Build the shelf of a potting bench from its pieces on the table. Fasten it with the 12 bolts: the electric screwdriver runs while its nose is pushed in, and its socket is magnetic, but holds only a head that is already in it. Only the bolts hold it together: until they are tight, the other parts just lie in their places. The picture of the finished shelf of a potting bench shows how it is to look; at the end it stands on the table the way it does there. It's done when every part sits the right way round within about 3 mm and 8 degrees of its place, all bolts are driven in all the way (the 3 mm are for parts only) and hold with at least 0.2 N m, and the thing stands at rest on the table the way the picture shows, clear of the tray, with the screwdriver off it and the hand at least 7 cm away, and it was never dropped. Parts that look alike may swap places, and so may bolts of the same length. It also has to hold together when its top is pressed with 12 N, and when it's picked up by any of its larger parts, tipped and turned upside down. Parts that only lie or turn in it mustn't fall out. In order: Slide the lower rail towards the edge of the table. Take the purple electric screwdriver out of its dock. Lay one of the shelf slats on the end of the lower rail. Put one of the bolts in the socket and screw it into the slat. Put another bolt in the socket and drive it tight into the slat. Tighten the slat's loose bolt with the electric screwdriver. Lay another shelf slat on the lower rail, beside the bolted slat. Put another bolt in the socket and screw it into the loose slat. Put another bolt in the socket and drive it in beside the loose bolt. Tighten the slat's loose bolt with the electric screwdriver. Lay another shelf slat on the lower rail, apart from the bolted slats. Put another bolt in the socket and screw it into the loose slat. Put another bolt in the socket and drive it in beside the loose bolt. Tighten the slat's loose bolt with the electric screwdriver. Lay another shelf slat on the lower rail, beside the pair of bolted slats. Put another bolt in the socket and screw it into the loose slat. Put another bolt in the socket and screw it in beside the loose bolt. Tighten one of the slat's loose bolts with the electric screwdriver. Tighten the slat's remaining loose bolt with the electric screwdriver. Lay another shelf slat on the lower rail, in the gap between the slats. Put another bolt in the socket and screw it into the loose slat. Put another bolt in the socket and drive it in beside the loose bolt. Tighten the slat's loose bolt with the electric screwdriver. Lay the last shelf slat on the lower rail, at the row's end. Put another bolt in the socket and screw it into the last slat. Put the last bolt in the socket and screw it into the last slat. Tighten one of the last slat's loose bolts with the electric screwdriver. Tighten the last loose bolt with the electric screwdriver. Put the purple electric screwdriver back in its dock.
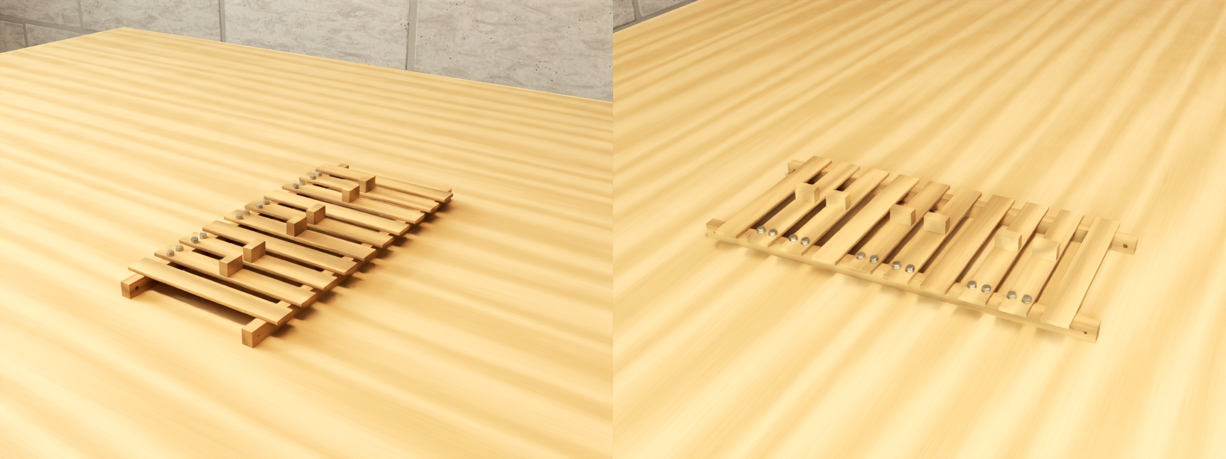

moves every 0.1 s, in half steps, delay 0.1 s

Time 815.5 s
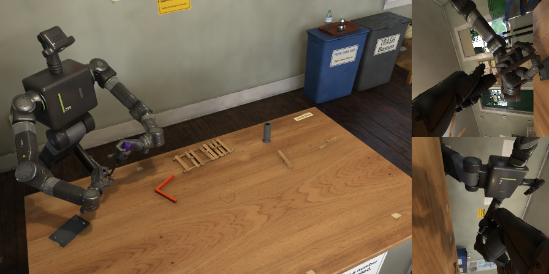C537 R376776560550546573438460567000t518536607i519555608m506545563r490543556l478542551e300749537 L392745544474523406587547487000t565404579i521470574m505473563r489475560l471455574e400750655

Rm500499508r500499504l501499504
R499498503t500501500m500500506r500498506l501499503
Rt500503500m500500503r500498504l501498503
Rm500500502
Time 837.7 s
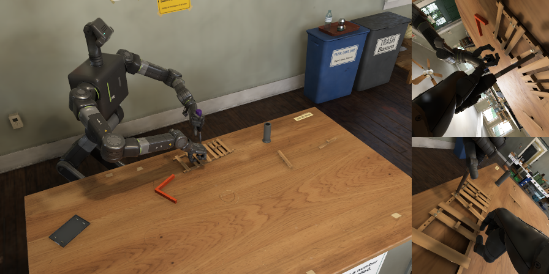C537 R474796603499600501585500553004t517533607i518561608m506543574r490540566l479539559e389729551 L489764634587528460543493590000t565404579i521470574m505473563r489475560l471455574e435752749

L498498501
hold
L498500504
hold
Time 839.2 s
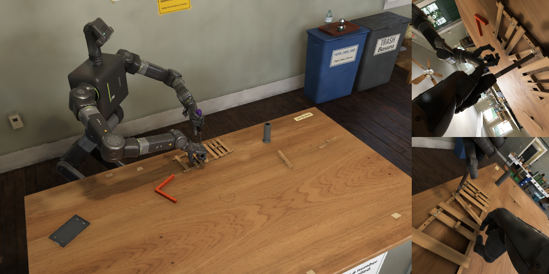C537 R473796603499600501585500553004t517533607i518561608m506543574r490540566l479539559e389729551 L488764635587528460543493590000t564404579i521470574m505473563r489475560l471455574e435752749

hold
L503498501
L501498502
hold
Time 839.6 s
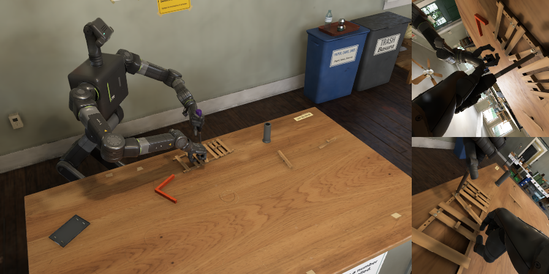C537 R473796603499600501585500553004t517533607i518561608m506543574r490540566l479539559e389729551 L489764634587528460543493590000t564404579i521470574m505473563r489475560l471455574e435752749

L499500503
L497502502
hold
hold
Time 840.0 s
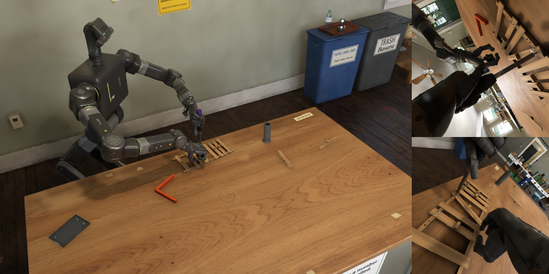C537 R473796603500600501585500553004t517533607i518561608m506543574r490540566l479539559e389729551 L489764635587528460543493590000t564404579i521470574m505473563r489475560l471455574e435752749

hold
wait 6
L498496501
L498492501
L498488501
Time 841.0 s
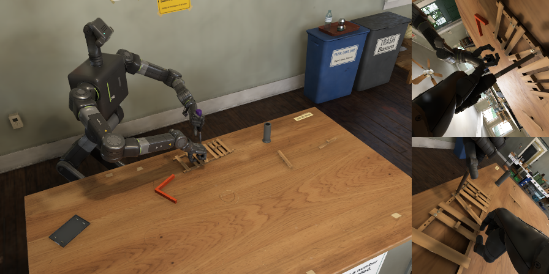C537 R473796603499600501585500553004t517533607i518561608m506543574r490540566l479539559e389729551 L489764635587528460543493590000t564404579i521470574m505473563r489475560l471455574e435752749

L498482501
hold
hold
hold
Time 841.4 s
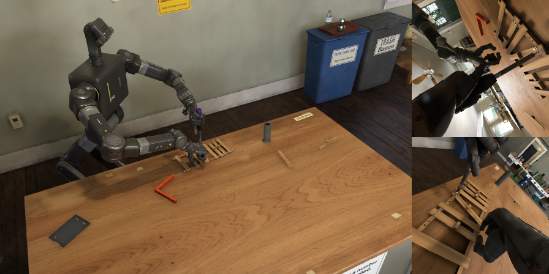C537 R474796603499600501585500553004t517533607i518561608m506543574r490540566l479539559e389729551 L489762635587527460543493590000t565404579i521470574m505473563r489475560l471455574e435752749

hold
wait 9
L498496501
hold
hold
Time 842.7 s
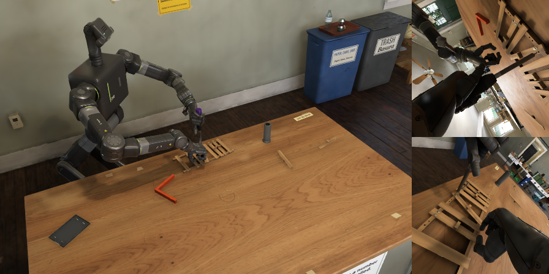C537 R474796603499600501585500553004t517533607i518561608m506543574r490540566l479539559e388729551 L489762635587527460543493590000t565404579i521470574m505473563r489475560l471455574e435752749

hold
hold
hold
hold
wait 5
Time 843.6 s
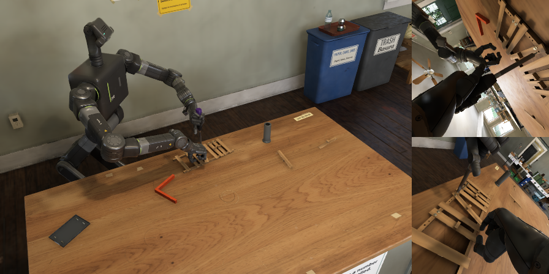C537 R474796603499600501585500553004t517533607i518561608m506543574r490540566l479539559e388729551 L489762635587527460543493590000t565404579i521470574m505473563r489475560l471455574e435752749

hold
hold
hold
hold
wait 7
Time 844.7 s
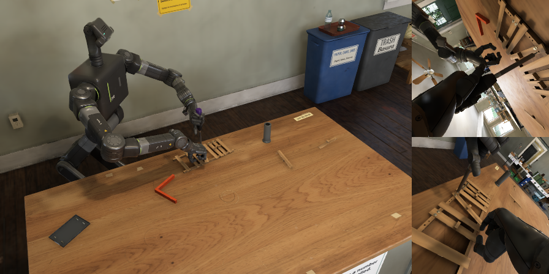C537 R474796603499600501585500553004t517533607i518561608m506543574r490540566l479539559e388729551 L489762635587527460543493590000t565404579i521470574m505473563r489475560l471455574e435752749

hold
hold
hold
hold
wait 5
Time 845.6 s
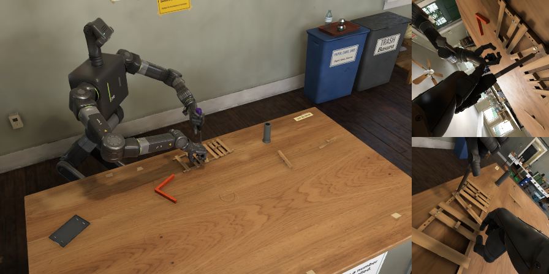C537 R474796603499600501585500553004t517533607i518561608m506543574r490540566l479539559e388729551 L489762635587527460543493590000t565404579i521470574m505473563r489475560l471455574e435752749

hold
hold
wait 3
L499498498
L500502496
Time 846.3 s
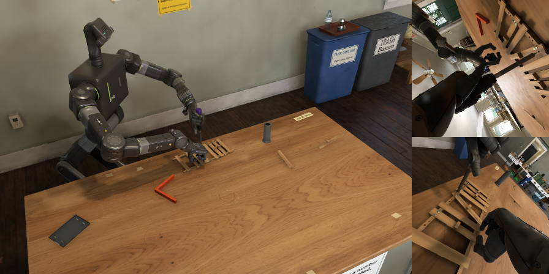C537 R474796603499600501585500553004t517533607i518561608m506543574r490540566l479539559e388729551 L489762635587527460543493590000t565404579i521470574m505473563r489475560l471455574e435752749

L500504496
L499504498
L498502501
L498502501
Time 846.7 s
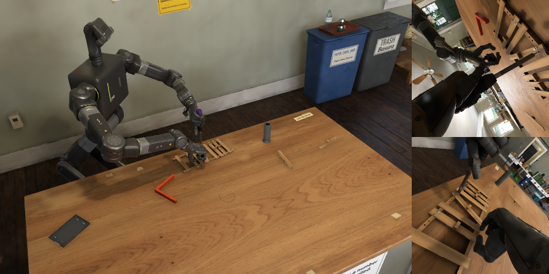C537 R474796602499600501585500553004t517533607i518561608m506543574r490540566l479539559e388729551 L489763634587527460543493590000t565404579i521470574m505473563r489475560l471455574e435752748

Le505492501
hold
L499496503
hold
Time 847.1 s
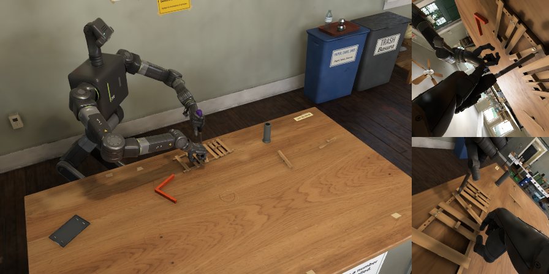C537 R474796603499600501585500553004t517533607i518561608m506543574r490540566l479539559e388729551 L489763634588527460543493590000t565404579i521470574m505473563r489475560l471455574e435752748

hold
hold
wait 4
L498498501
hold
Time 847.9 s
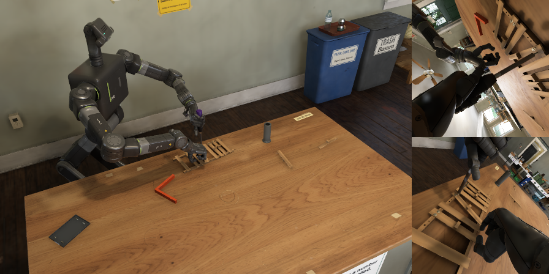C537 R474796602499600501585500553004t517533607i518561608m506543574r490540566l479539559e388729551 L489763634587527460543493590000t565404579i521470574m505473563r489475560l471455574e436752748

hold
L498498501
hold
hold
hold
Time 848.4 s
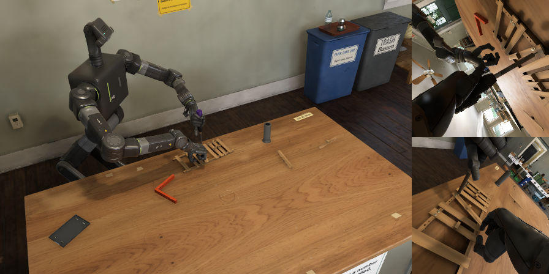C537 R473796603499600501585500553004t517533607i518561608m506543574r490540566l479539559e388729551 L489764634587527460543493590000t565404579i521470574m505473563r489475560l471455574e436752748

hold
hold
hold
L496498505
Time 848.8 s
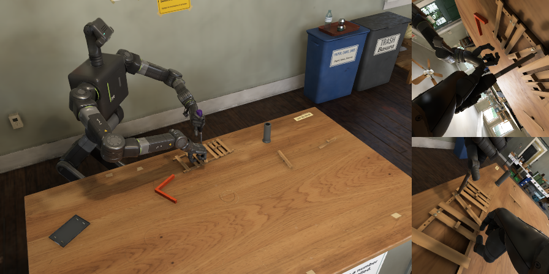C537 R474796603499600501585500553004t517533607i518561608m506543574r490540566l479539559e388729551 L489764634587527460543493590000t565404579i521470574m505473563r489475560l471455574e436752748

L494498506
L494500506
L497500502
L498502501
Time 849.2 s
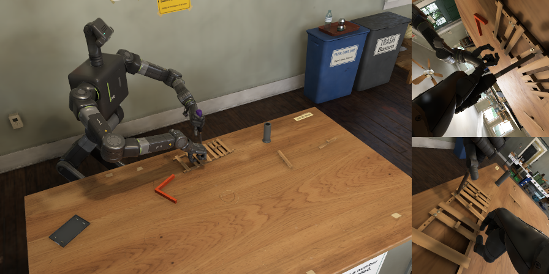C537 R474796603499600501585500553004t517533607i518561608m506543574r490540566l479539559e388729551 L489764634587527460543493590000t565404579i521470574m505473563r489475560l471455574e435752749

L500502500
L499502498
hold
hold
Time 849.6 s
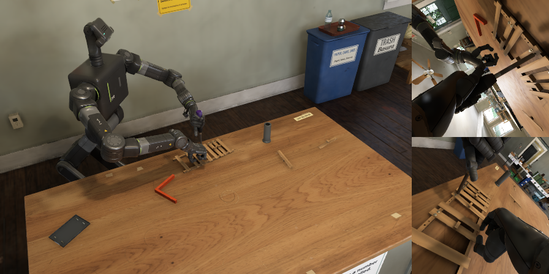C537 R474796603499600501585500553004t517533607i518561608m506543574r490540566l479539559e388729551 L489765634587527460543493590000t565404579i521470574m505473563r489475560l471455574e435752749

hold
hold
hold
hold
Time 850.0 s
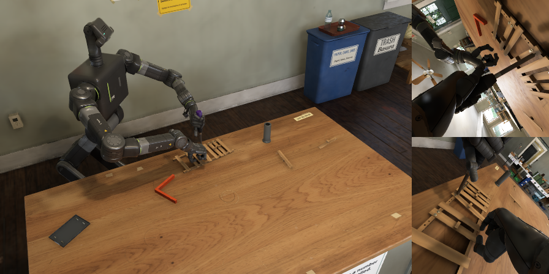C537 R473796603499600501585500553004t517533607i518561608m506543574r490540566l479539559e389729551 L489765634587527460543493590000t565404579i521470574m505473563r489475560l471455574e435752748

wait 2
L499498503
hold
L501498502
L502498503
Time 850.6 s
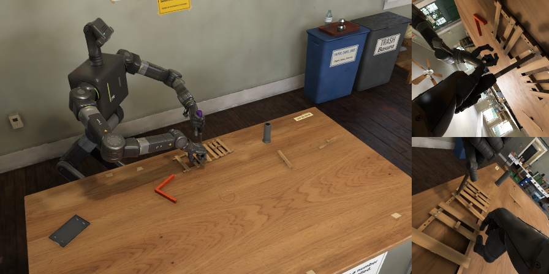C537 R473796603499600501585500553004t517533607i518561608m506543574r490540566l479539559e389729551 L489765634587528460543493590000t565404579i521470574m505473563r489475560l471455574e435752749

L500498504
L497500506
hold
L495498503
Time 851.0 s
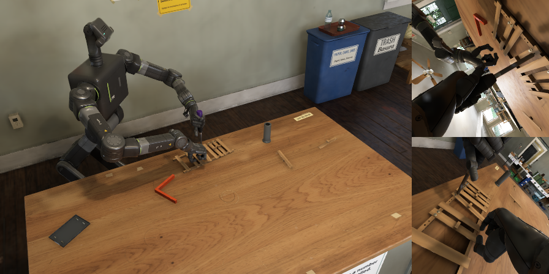C537 R473796602499600501585500553004t517533607i518561608m506543574r490540566l479539559e389729551 L489765635587528460543493590000t564404579i521470574m505473563r489475560l471455574e435752749

L497498499
L498498497
hold
L501498497
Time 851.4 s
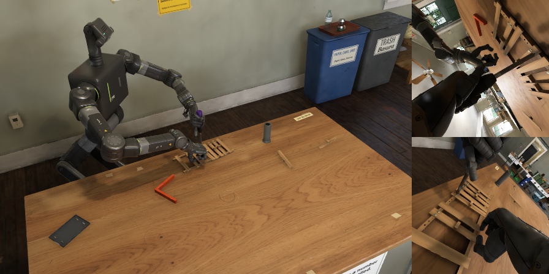C537 R474796603499600501585500553004t517533607i518561608m506543574r490540566l479539559e389729551 L489765635587528460543493590000t564404579i521470574m505473563r489475560l471455574e435753749

L503496501
L502496503
L501496506
L497496506
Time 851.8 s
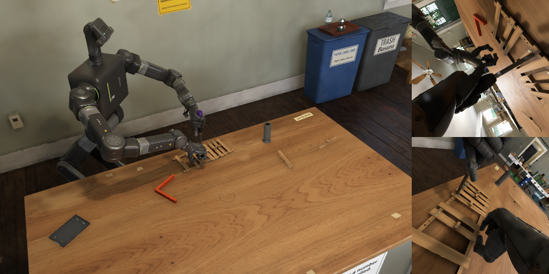C537 R473796603499600501585500553004t517533607i518561608m506543574r490540566l479539559e389729551 L490765634587528460543493590000t564404579i521470574m505473563r489475560l471455574e435752749

L493496504
L491496501
L496496498
L500498496
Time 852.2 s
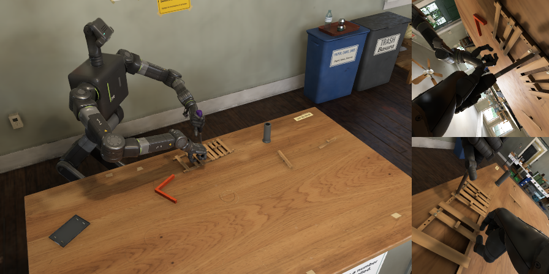C537 R474796603499600501585500553004t517533607i518561608m506543574r490540566l479539559e389729551 L489765635587527460543493590000t564404579i521470574m505473563r489475560l471455574e434753749

L501500497
L502504499
L501506502
L501510502
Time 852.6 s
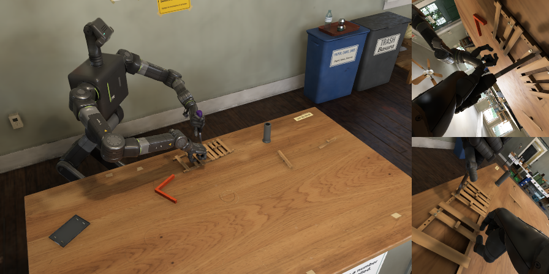C537 R473796603500600501585500553004t517533607i518561608m506543574r490540566l479539559e389729551 L489765634587528460543493590000t565404579i521470574m505473563r489475560l471455574e435753749

hold
L500508500
hold
hold
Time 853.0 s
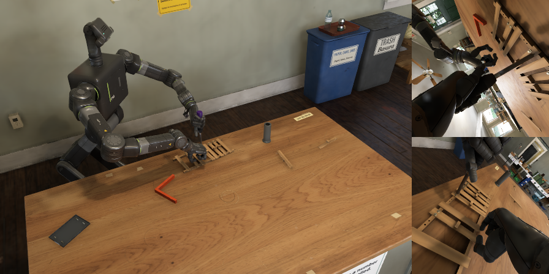C537 R473796603499600501585500553004t517533607i518561608m506543574r490540566l479539559e389729551 L490766634587528460544493590000t564404579i521470574m505473563r489475560l471455574e435752748

L498506501
hold
hold
hold
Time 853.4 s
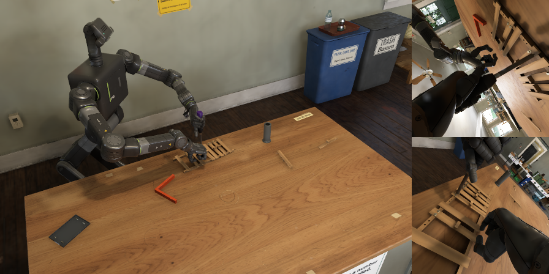C537 R473796603499600501585500553004t517533607i518561608m506543574r490540566l479539559e389729551 L490766634587528460544493590000t564404579i521470574m505473563r489475560l471455574e435752748

hold
hold
L498502501e490514499
L497498502
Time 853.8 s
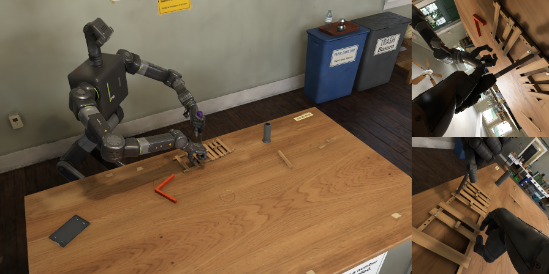C537 R473796603499600501585500553004t517533607i518561608m506543574r490540566l479539559e389729551 L490766634587528460544493590000t564404579i521470574m505473563r489475560l471455574e435752748

L495498503
L498498504
L498498504
hold
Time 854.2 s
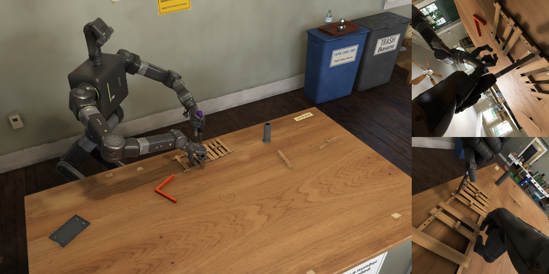C537 R474796603499600501585500553004t517533607i518561608m506543574r490540566l479539559e389729551 L489765634587528460544493590000t564404579i521470574m505473563r489475560l471455574e434754748

hold
hold
hold
hold
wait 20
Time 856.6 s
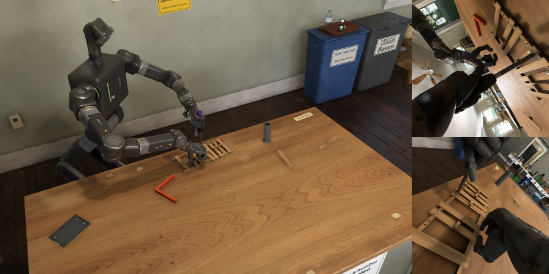C537 R473796603499600501585500553004t517533607i518561608m506543574r490540566l479539559e389729551 L489765635587528460543493590000t564404579i521470574m505473563r489475560l471455574e434754748

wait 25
L500500500500500500500
L502500496505500504500
L507502492508500509500
L518506483514500515500
L524510477518500519500
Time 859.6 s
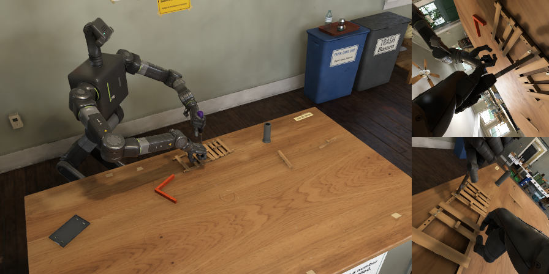C537 R473796603499600501585500553004t517533607i518561608m506543574r490540566l479539559e389729551 L490766633586532461544492590000t564404579i521470574m505473563r489475560l471455574e436752747

L527514471523500524500
L528516468524500525500
L529518470524500525500
L526520473524500525500
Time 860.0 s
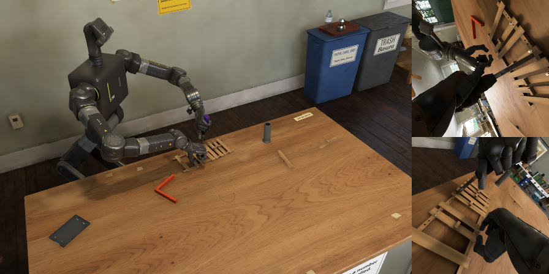C537 R474796603499600501585500553004t517533607i518561608m506543574r490540566l479539559e389729551 L496770628579551468546485588000t565404579i521470574m505473563r489475560l471455574e443744738

L524522477521500525500
L520522479519500521500
L514516485515500517500e511478452
L507508492509500511500
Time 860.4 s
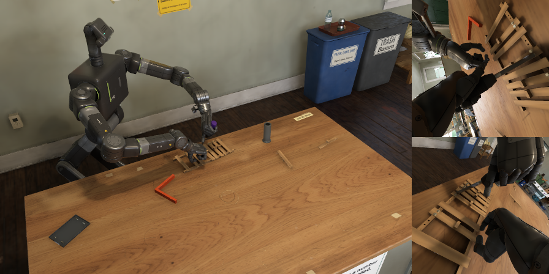C537 R474796602499600501585500553004t517533607i518561608m506543574r490540566l479539559e389729551 L500775624570568476549479585000t565404579i521470574m505473563r489475560l471455574e448737725

L502494499
L498480501
L499462503
L500456504
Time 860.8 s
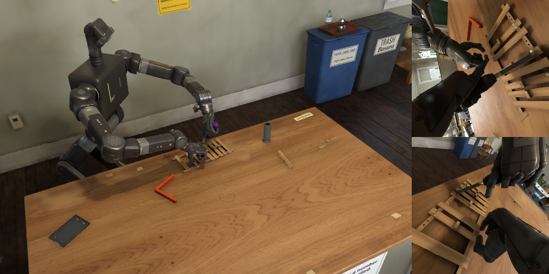C537 R474796602499600501585500553004t517533607i518561608m506543574r490540566l479539559e388729551 L501775623567571478550479584000t565404579i521470574m505473563r489475560l471455574e449734722

L499460503
L498470501
L498480501
hold
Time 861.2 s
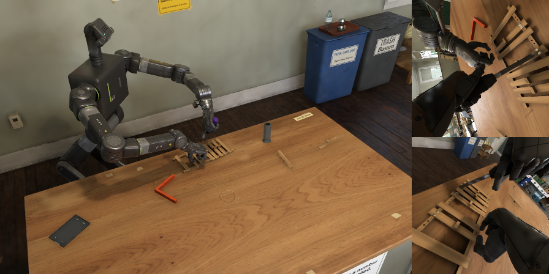C537 R474796602500600501585500553004t517533607i518561608m506543574r490540566l479539559e388729551 L501768623567571478549479584000t565404579i521470574m505473563r489475560l471455574e450732722

hold
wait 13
Rt501498504i499503505
Rt500487513i497516514
Rt501472517i497533516
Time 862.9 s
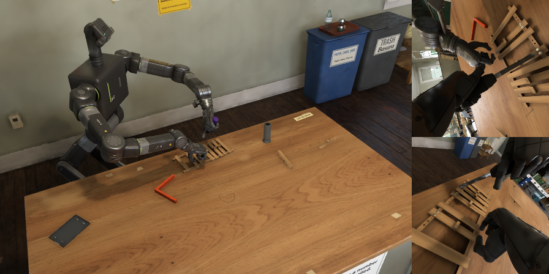C537 R474796602499600501585500553006t518532609i517563612m506543574r490540566l479539559e388729551 L501768623567570478549479584000t565404579i521470574m505473563r489475560l471455574e450731722

Rt499462513i499539509
Rt500468505i500526502
Rt497481499i500513498
Rt498492498i500504499
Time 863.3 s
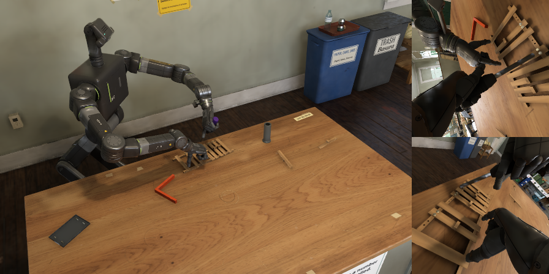C537 R474796602499600501585500553065t517493625i515603625m506543574r490540566l479539559e388729551 L501768623567570478549479584000t565404579i521470574m505473563r489475560l471455574e450731722

hold
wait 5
Rt500503501i500497501 L499494503
R499496503500506500500t500504501i500495501e504494502 L507484512
R501496506500514500500t500507501i500493501 L518470527
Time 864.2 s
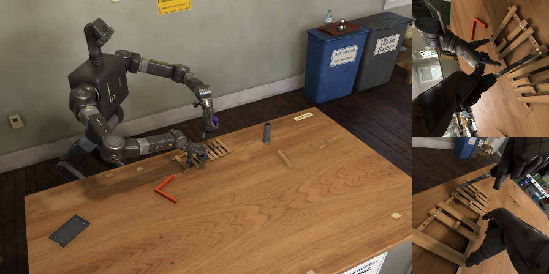C537 R474796602499600501585500553070t515489623i515604624m506543574r490540566l479539559e388729551 L501768623567571478549479584000t565404579i521470574m505473563r489475560l471455574e450731722

R503494512500524500500t500511501i500490501 L536454546
R503496517500532500500t500513500i500487500 L549442560
R506496518498536501500t500511500i500487500 L553432567
R508494518500538500500t499511500i500488500 L548430567
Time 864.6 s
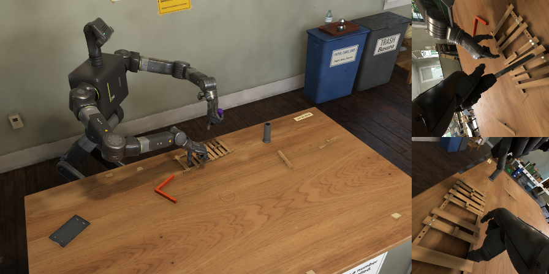C537 R474795604499600501593500538049t516502625i515590625m506543574r490540566l479539559e389729552 L509759632567570478549479584000t565404579i521470574m505473563r489475560l471455574e451727726

R507494517499540498500t499512500i500487500 L547430570
R505492516499540498500t500512500i500487500 L547432570
R504494519500540500500t500510500i500488500e521510520 L550434570
R506492518500540500500t500509500i500489500 L547442565
